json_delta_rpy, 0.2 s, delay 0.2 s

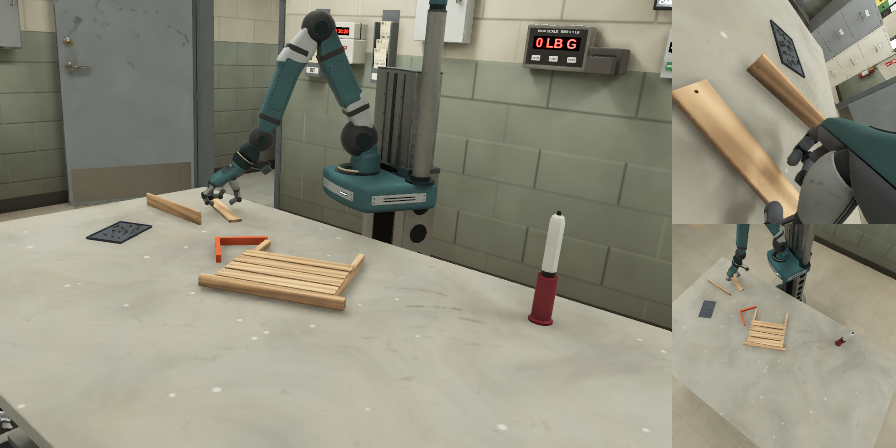R 465 -91 12, 0 -21 -98, 100 4 -1, 29, tips 16 16 107, 16 77 107, 6 43 74. Base. Camera 905 1599 501, -42 -86 -29, -90 42 6

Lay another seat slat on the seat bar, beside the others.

{"arm": {"position": {"x": -0.1, "y": -0.2, "z": -3.9}}}
